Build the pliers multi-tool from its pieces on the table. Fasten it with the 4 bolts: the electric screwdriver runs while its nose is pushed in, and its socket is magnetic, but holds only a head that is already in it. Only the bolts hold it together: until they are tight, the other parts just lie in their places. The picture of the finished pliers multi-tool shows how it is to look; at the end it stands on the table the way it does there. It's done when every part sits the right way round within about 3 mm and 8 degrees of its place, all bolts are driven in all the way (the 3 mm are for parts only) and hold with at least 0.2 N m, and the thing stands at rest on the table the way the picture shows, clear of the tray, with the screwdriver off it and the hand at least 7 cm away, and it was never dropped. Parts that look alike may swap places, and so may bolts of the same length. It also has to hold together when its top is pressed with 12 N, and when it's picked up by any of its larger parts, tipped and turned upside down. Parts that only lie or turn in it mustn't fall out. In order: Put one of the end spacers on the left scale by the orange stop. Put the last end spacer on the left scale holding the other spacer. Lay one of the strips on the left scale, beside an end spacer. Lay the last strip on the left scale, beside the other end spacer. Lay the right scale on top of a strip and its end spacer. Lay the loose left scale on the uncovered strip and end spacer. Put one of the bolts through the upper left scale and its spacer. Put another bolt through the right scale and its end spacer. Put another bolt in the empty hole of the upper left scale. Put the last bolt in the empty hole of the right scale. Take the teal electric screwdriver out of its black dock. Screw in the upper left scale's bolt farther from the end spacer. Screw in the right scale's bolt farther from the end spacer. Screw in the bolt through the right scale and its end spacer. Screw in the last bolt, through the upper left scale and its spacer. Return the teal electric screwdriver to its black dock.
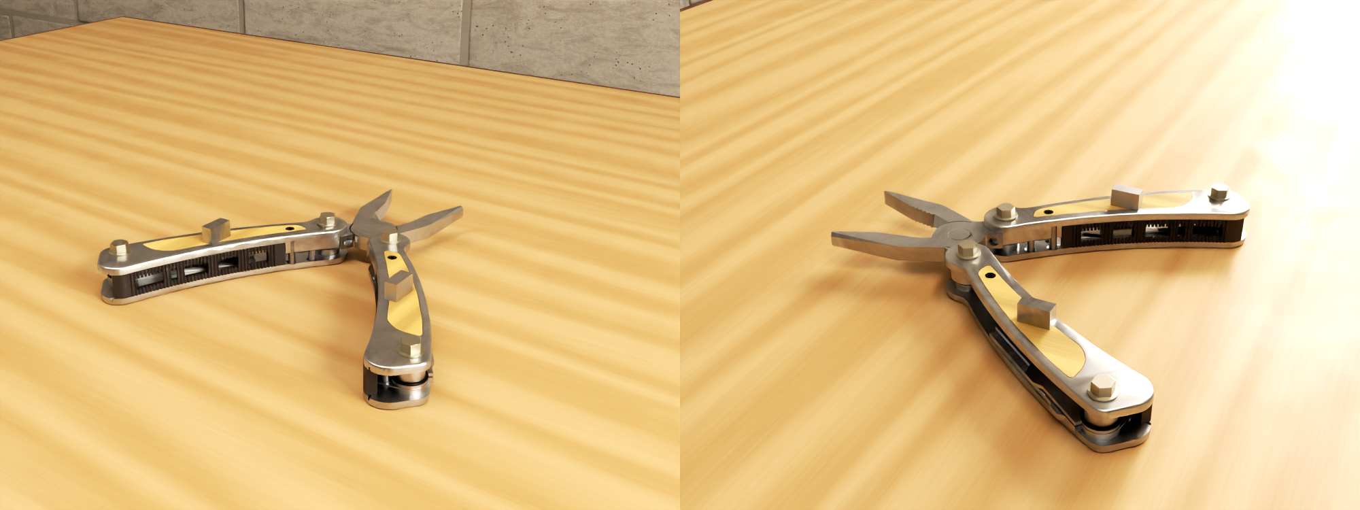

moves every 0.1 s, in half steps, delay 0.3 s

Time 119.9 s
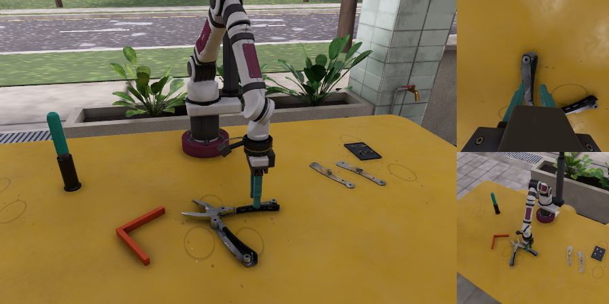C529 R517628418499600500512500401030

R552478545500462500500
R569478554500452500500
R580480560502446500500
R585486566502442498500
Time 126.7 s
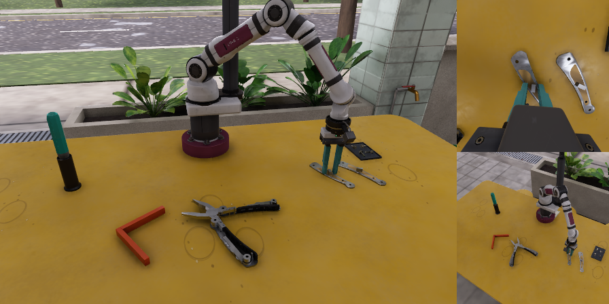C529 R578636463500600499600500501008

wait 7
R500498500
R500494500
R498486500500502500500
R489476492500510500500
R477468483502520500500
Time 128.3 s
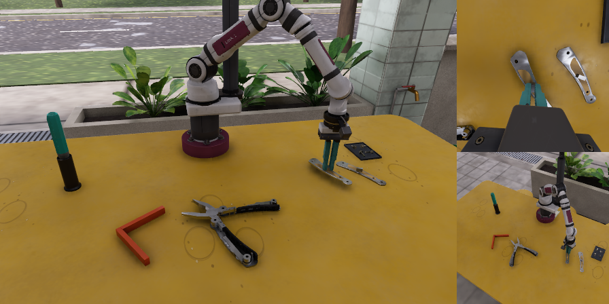C529 R573629460500600500599500487007

R421478448500572502500
R419486443499572504500
R418494441501574504500
R416498441500574502500
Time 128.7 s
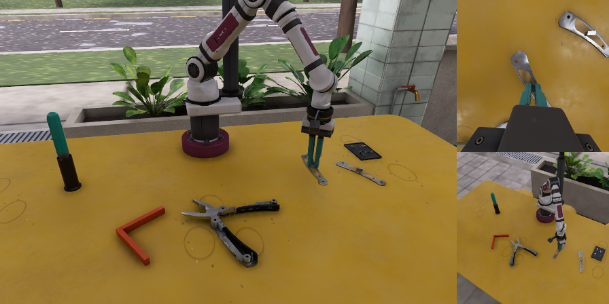C529 R557622451501600500582499443007

R418498441500574502500
R420498440500574502500
R422504442499574504500
R425508445499570504500
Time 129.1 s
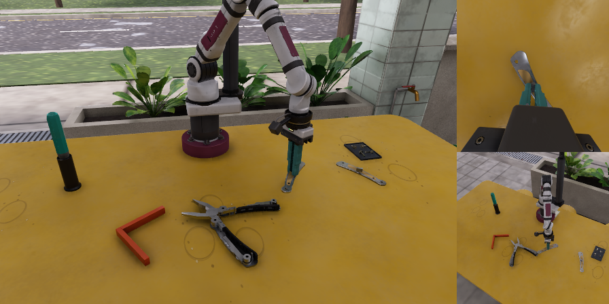C529 R540621439500600501542501409007

R432512450498566502500
R439512456498558502500
R448512463500546502500
R457510469500536502500
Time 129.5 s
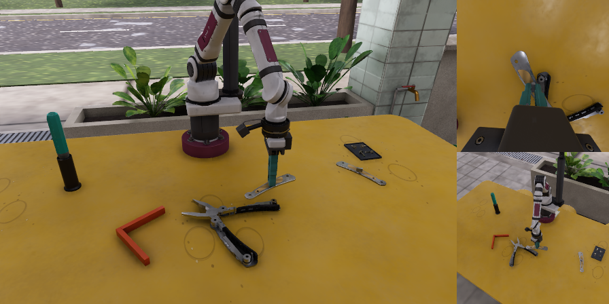C529 R525623427500600501492501400007

R471508480500526502500
R484502489498516502500
R493500495
R496500499500502500500
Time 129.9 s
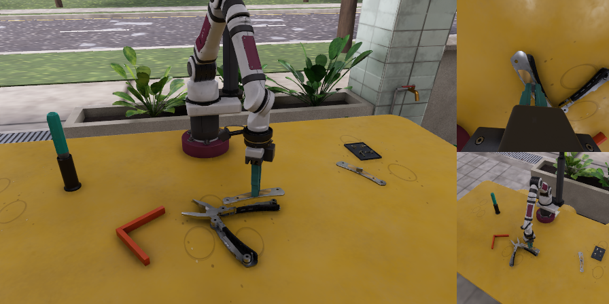C529 R516625421500600501465501406007

hold
hold
hold
hold
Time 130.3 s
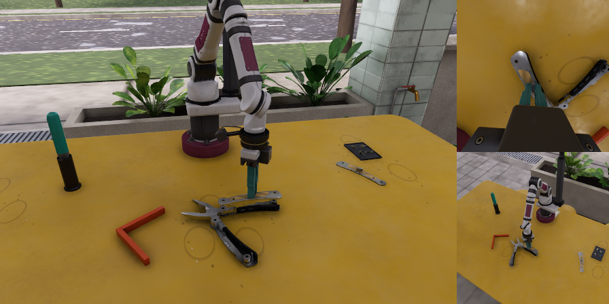C529 R515625420499600501462501407007

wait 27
R500502500
R500506500
R498510500
R498512500
R498512500
R498510500
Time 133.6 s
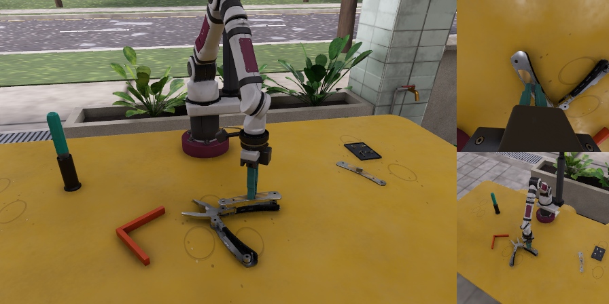C529 R515627420499600501462501407007

R500510500
R500510500
R500508498
R500506498
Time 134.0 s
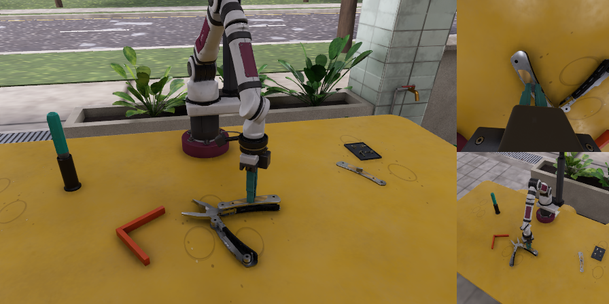C529 R515629420500600501462501407007

hold
R500504498
hold
hold
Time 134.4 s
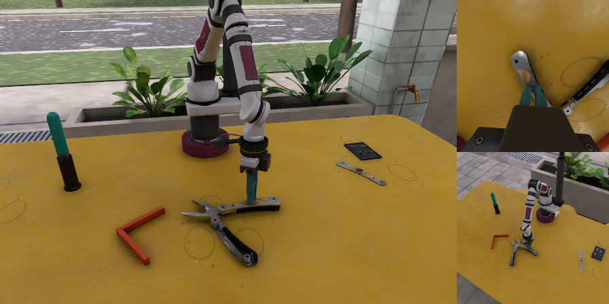C529 R515630420499600501462501407007

hold
hold
R498504498498500500514
R498504498498500500512
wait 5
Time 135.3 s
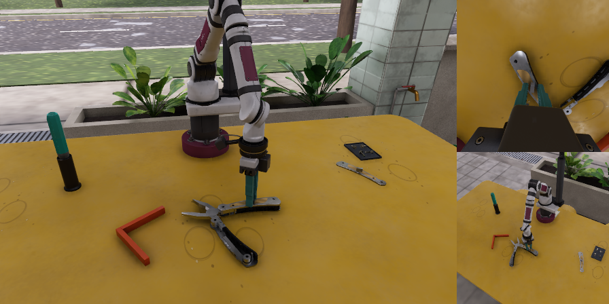C529 R515631420500600500462500407019

hold
R500498500500500500511
R500488502
R502478502
R502472502
R500474502
R500482502
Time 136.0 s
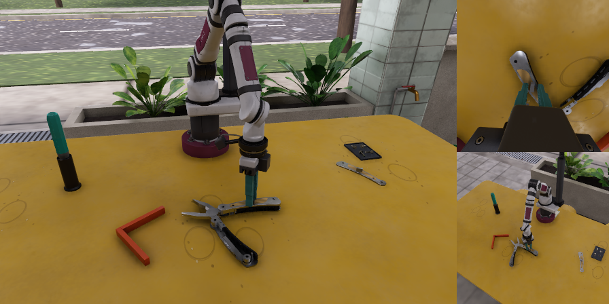C529 R515629420500600500462500407029

hold
hold
hold
hold
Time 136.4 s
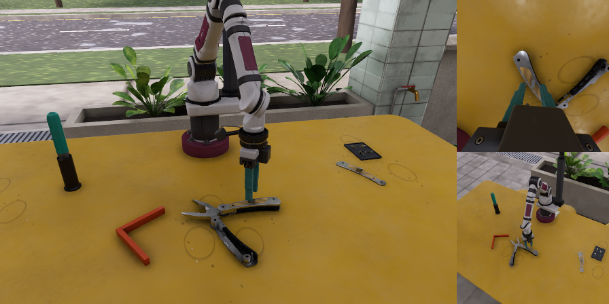C529 R515625421500600500462500407030

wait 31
R502500500500500500504
R511498504
R524496511
R542492525
R558488536
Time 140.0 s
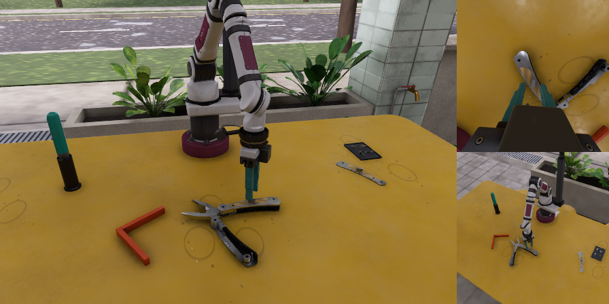C529 R516625421500600500462500407034

R577488544500498500500
R591490546
R597492547
R598496550502498498500
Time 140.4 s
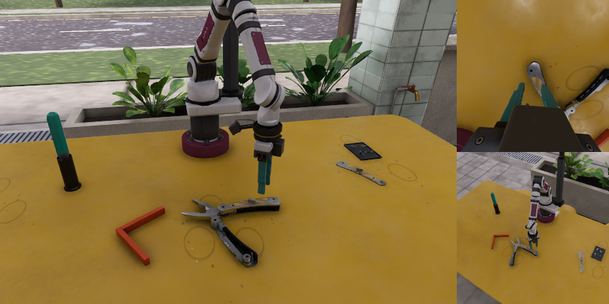C529 R528623428499600500463499407034

R600500552
R599504554
R597502554501498496500
R598500552
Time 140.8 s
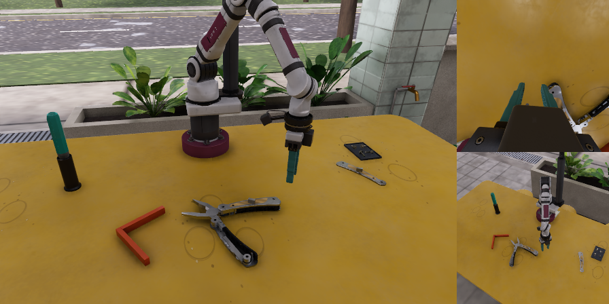C529 R548622438498600500464499407034

R598500552502498498500
R597500554502498498500
R595502555
R594506553501498496500
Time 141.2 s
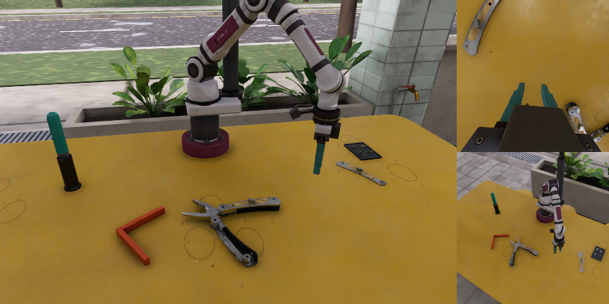C529 R568622449498600500465500406034

R592510551
R586512548
R576516539501498496500
R561518532
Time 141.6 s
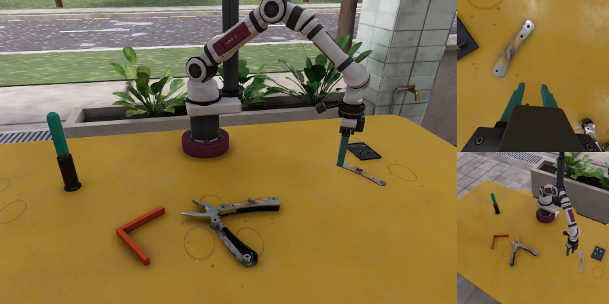C529 R588623460498600501466500406034

R543516521
R528510514
R515506505
hold
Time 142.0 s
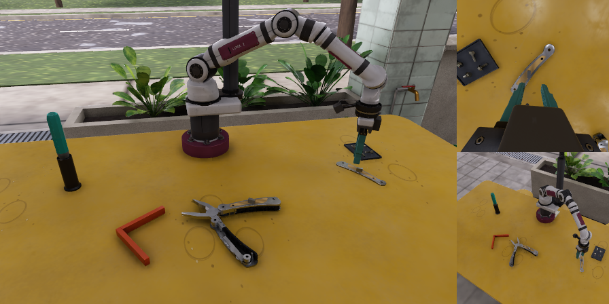C529 R600626467499600501467500406034

hold
hold
hold
hold
hold
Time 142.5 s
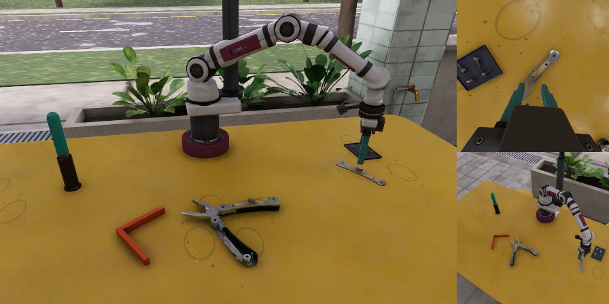C529 R602627468500600501467501406034

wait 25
R500500500500500500488
R500504500
R502510498
R502516498
R502520498500498500500
R502522500
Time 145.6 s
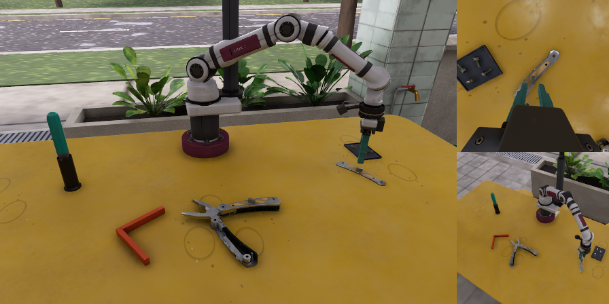C529 R602627468500600501467501406022

R502524500
R502524498
R505520497500500500500
R502514498
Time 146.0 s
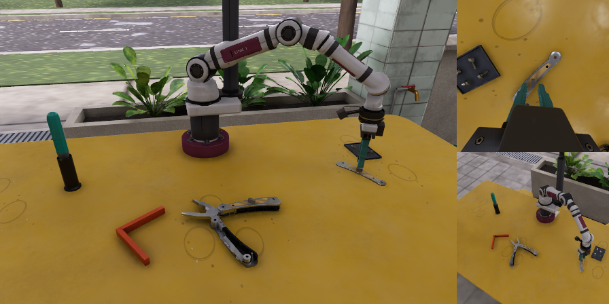C529 R603631468500600501468501405022

R500510500
hold
hold
R500500500500500500478
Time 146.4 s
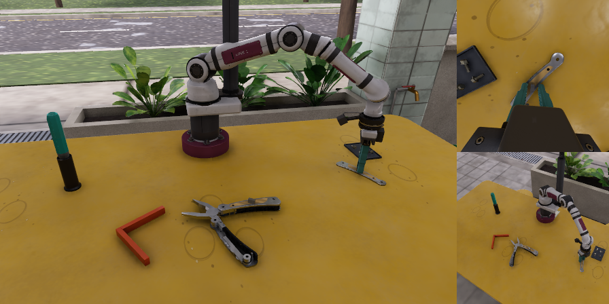C529 R603635467499600501468501405022

hold
hold
hold
hold
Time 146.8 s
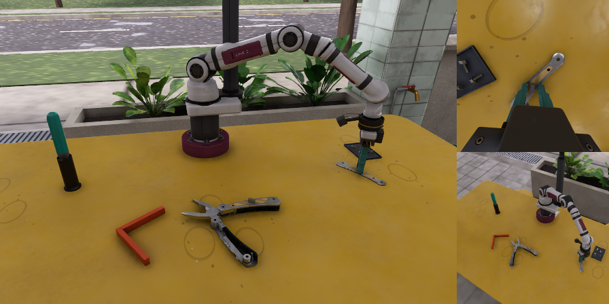C529 R603636467499600501468501405021

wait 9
R498496500
R498490498500502500500
R489478492500510500500
R479466482500520500500
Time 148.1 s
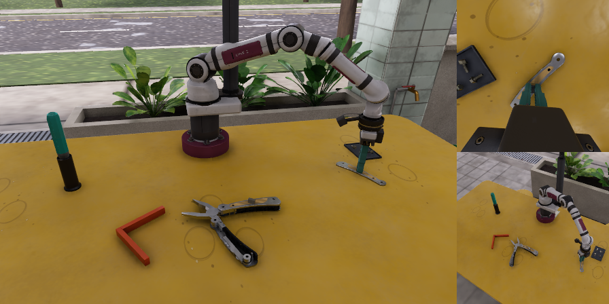C529 R603636467499600501468501405007

R461458470500534500500
R445456461500548502500
R432462450502560502500
R425468445502568502500
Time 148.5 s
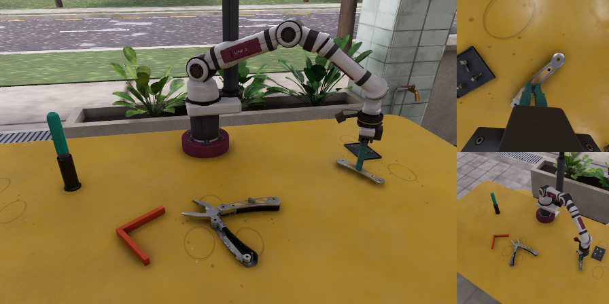C529 R600631465500600501458501409007

R422478442500574502500
R420486440500576502500
R419494437500576502500
R415498432500576502500
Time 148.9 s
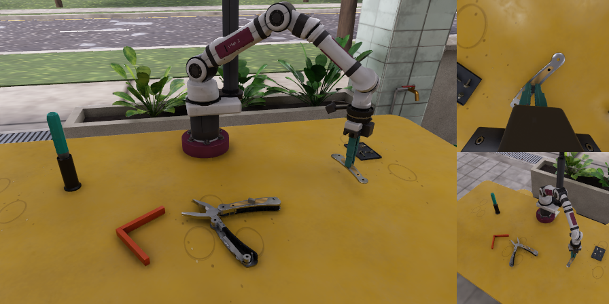C529 R586623454501600502423502436007

R416500431500576502500
R418498429500576502500
R418498429500576502500
R418498429500578502500
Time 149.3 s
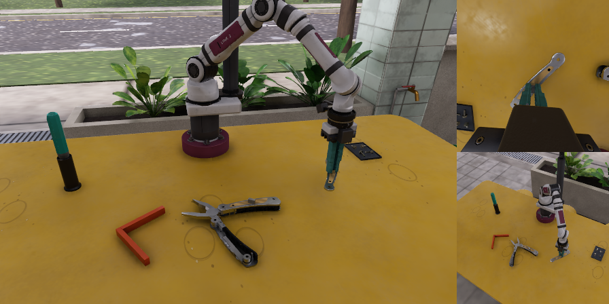C529 R569622440502600502401502486007

R416498429500578502500
R414496430500576502500
R414498430498576502500
R413500432498576502500
